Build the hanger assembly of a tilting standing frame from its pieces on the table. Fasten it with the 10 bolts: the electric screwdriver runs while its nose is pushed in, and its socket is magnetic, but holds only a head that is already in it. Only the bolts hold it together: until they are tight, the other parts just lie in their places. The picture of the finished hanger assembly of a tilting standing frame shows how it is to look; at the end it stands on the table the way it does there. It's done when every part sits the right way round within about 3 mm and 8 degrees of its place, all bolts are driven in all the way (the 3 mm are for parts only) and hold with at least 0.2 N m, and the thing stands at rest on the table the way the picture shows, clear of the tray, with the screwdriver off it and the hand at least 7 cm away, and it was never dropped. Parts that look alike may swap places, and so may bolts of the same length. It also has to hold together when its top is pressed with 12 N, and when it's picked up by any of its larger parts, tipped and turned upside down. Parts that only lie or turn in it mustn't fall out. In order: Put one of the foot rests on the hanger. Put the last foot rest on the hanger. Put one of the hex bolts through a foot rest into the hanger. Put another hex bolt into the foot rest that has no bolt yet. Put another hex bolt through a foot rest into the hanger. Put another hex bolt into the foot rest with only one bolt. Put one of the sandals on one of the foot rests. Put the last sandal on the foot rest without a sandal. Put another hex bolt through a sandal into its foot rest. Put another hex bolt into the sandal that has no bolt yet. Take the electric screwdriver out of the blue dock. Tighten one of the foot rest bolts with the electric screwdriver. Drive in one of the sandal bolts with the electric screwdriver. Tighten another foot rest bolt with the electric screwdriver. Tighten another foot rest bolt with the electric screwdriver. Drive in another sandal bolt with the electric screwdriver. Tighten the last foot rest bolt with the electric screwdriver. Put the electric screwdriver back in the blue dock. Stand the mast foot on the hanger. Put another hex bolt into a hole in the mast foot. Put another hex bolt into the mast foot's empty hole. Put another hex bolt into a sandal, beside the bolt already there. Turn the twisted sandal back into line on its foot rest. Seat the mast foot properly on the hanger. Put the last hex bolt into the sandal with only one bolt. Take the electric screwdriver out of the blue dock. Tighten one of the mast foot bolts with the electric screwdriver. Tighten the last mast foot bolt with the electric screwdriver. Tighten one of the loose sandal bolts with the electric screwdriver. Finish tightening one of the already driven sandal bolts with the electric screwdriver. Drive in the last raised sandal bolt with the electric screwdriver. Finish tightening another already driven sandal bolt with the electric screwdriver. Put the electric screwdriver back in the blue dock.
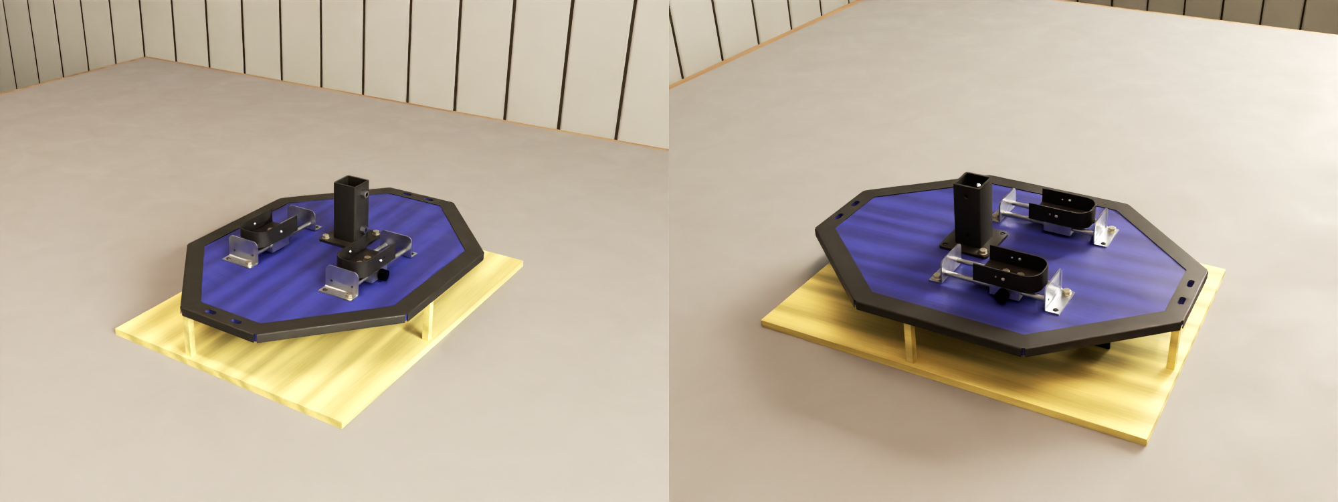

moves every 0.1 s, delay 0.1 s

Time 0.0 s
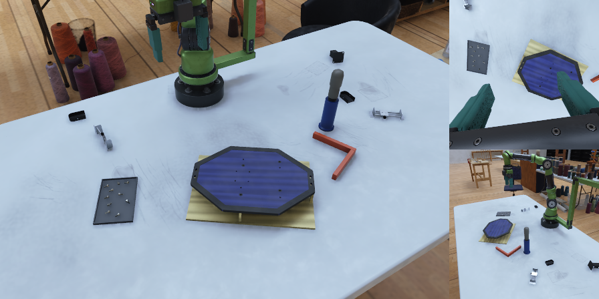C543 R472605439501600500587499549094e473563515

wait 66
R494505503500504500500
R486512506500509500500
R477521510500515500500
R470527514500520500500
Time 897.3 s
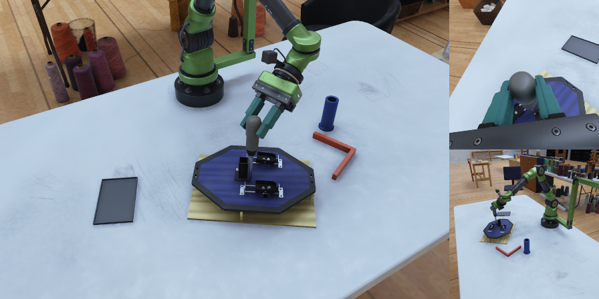C543 R511639412446558439424498565034e495571499

R502501501
R501501502
R500501503
R499501502
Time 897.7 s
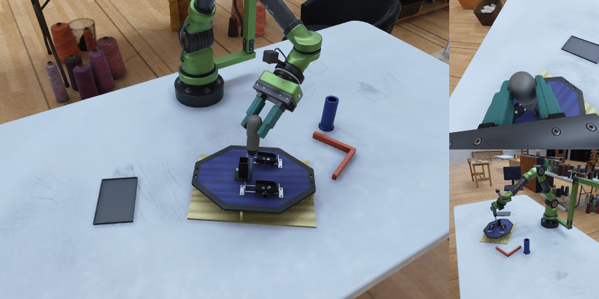C543 R511639413446557439424498565034e495571499

R498501501
R498501500
R498501499
hold
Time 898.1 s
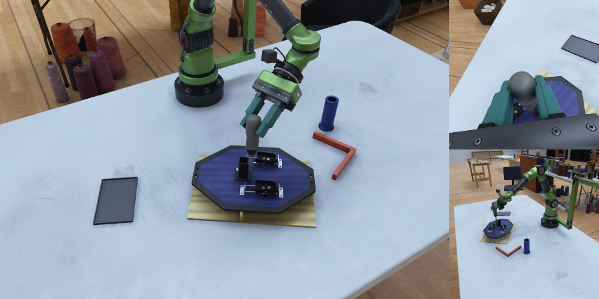C543 R511639413446558439424498565034e494571499

R500501498
R500501499
R500501501
hold
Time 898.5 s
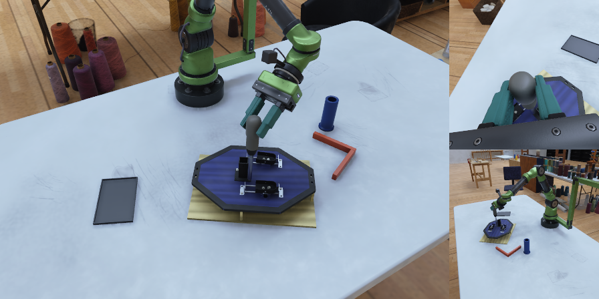C543 R511639413446558439424498565034e495571499

hold
hold
R500502500
hold
R500502500
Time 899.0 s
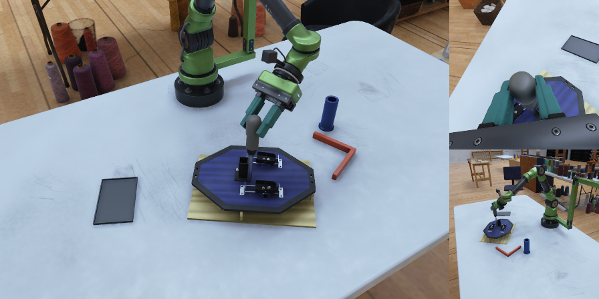C543 R511639413446558439424498565034e495571499

R500502500
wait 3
R500501500
R500499499
R499499498
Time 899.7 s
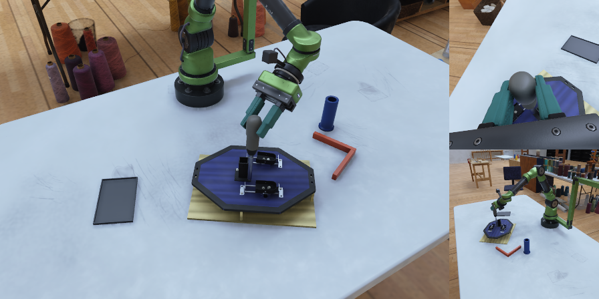C543 R511639413446558439424498565034e495571499

hold
R499500498
R500500498
R499501499
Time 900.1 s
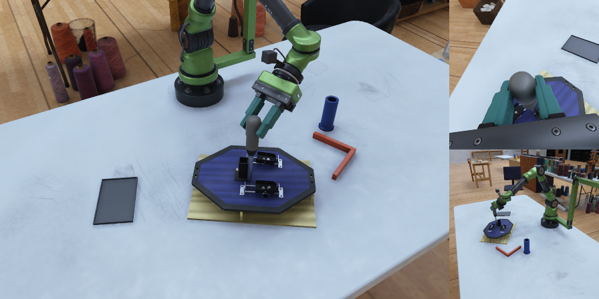C543 R511639412446558439424498565034e495571499

R499501501
R499501502
R500501502
R501501502
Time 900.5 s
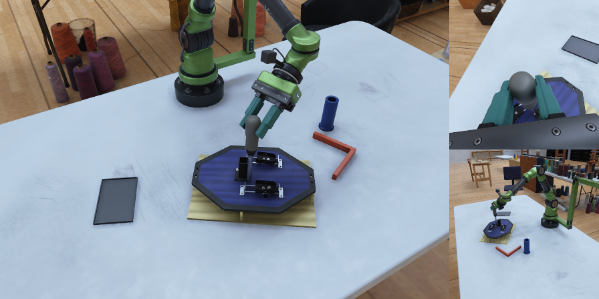C543 R510639412446558439424498565034e494571499

R502501502
R503501501
R503502501
R502502499
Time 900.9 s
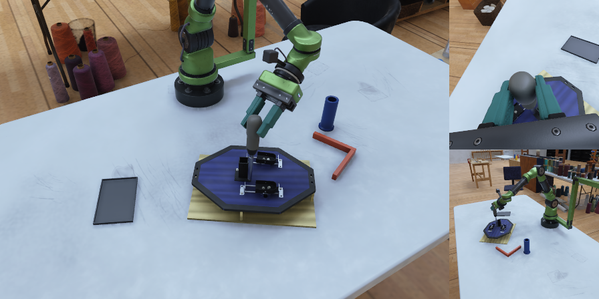C543 R511639413446557439424498565034e495571499

R501502498
R500502497
R498502498
R498502500
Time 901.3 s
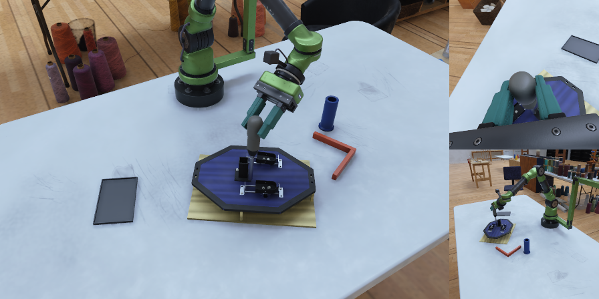C543 R511639412446558439424497565034e495571498

R498501502
R499501502
hold
hold
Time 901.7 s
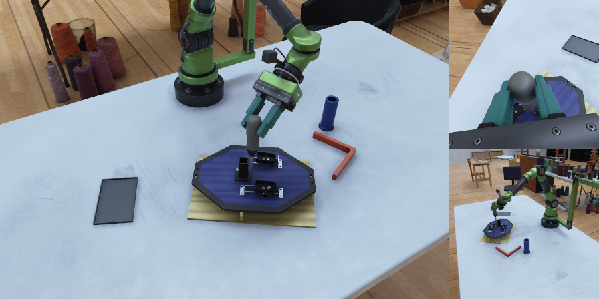C543 R511639413446558439424498565034e495571499

R499503501
hold
hold
hold
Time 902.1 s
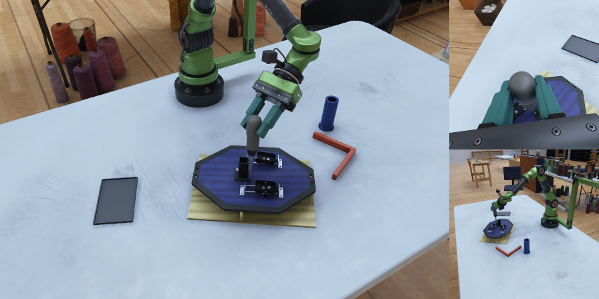C543 R511639413446557438424499565034e495571499

hold
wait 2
R499501500
R498499500
R498499500
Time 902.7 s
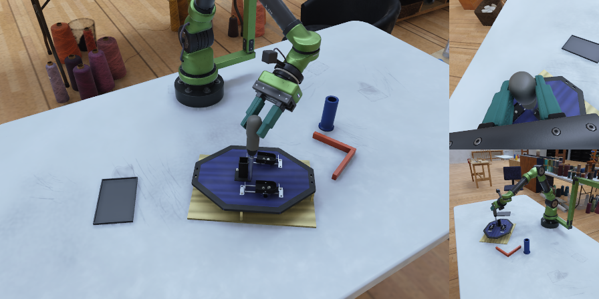C543 R511639413446557438424499565034e495571499

R500500499
hold
R501500498
R501501499
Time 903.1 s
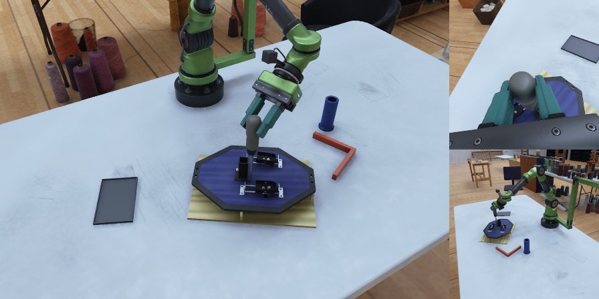C543 R511639413446558439424498565034e495571499

R501501501
R501501503
R499501503
hold
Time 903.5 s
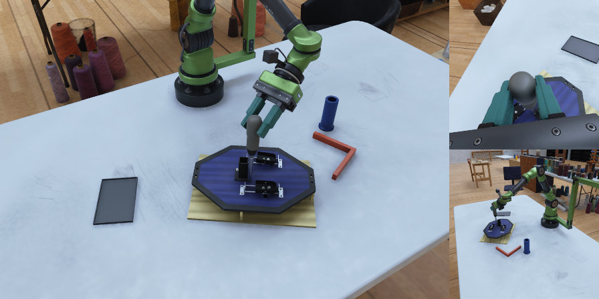C543 R511639413446557439424498565034e495571499

R498501501
R498501500
R498501499
R499501498
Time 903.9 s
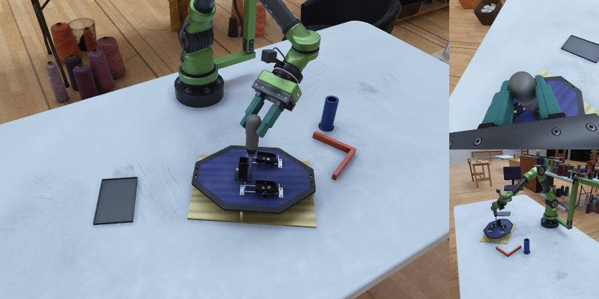C543 R510639413446558439424498565034e494570499

R500501497
R501501498
R502500499
R501500500
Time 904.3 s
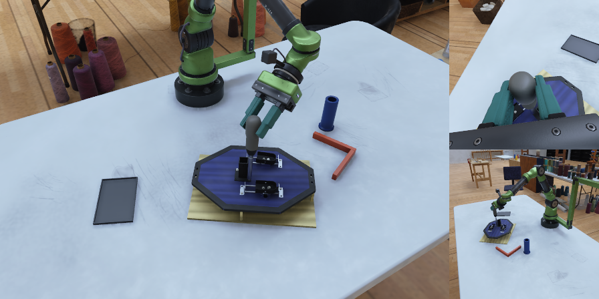C543 R511639413446558439424498565034e495571499

R499500502
hold
R500498500
R501499499
